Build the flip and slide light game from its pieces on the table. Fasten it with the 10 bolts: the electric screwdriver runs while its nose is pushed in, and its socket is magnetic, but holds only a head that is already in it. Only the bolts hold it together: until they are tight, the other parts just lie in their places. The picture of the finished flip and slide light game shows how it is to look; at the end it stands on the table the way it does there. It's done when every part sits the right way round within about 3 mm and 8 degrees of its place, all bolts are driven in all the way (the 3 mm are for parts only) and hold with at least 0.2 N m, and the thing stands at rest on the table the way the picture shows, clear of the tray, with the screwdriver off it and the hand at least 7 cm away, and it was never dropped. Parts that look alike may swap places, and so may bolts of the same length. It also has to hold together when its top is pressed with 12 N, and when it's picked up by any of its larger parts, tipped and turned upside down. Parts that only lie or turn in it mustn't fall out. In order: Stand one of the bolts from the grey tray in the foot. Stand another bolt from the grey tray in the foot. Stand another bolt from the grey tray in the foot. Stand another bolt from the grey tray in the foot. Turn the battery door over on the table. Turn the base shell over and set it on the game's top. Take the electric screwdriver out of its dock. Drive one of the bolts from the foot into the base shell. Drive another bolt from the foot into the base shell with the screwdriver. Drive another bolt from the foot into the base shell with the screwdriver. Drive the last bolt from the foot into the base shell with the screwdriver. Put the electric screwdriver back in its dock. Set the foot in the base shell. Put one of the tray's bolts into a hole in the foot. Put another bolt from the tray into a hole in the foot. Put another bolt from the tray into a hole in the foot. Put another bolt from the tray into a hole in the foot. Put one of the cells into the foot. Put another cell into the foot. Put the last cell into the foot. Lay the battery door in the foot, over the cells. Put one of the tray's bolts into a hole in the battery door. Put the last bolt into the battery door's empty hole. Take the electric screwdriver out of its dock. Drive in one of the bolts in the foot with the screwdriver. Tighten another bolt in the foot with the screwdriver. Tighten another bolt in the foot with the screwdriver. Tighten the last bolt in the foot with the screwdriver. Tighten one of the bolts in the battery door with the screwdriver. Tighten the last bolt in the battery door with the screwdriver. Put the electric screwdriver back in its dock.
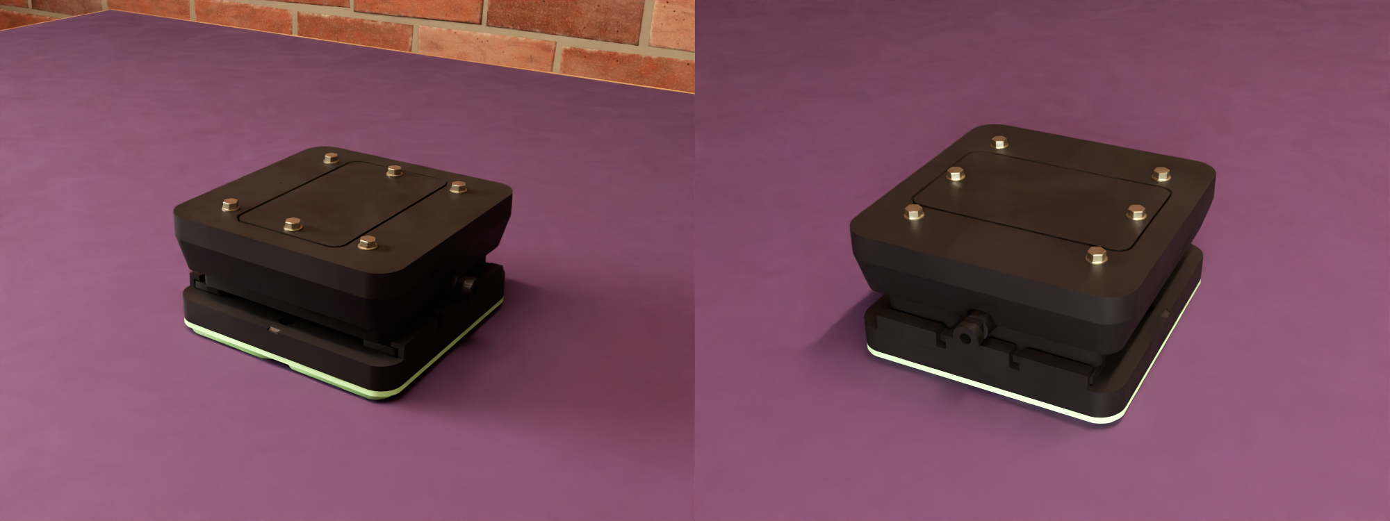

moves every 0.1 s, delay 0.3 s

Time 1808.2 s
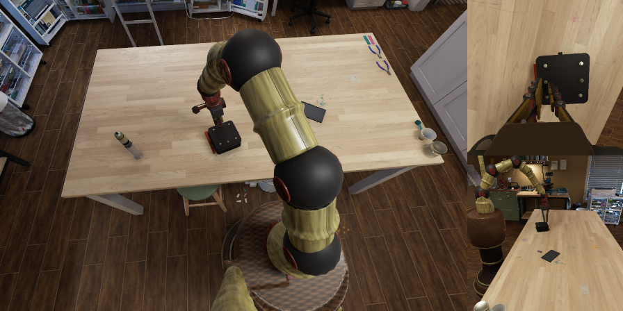C565 R480709393509599507538503407013e507562324

R482449493499498500540
R475452491499497500540
R469457490498496501540
R462463490498496501540
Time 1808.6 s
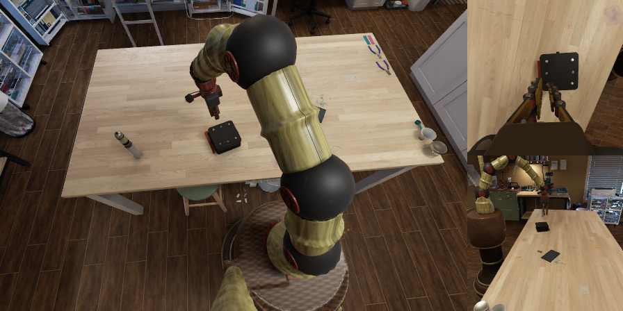C565 R475689391509599507539503408013e509552315

R458469489499495501540
R454477487499495501540
R452483486499495501533
R450490485498494501500
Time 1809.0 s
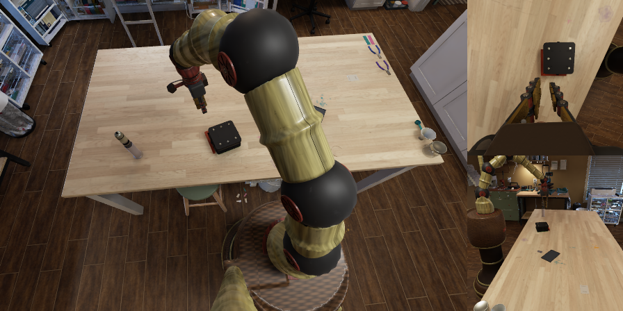C565 R460674388507600506545502411029e505547309

R450494484498494502500
R450497485498494502500
R450498486499494502500
R450500485499494502500
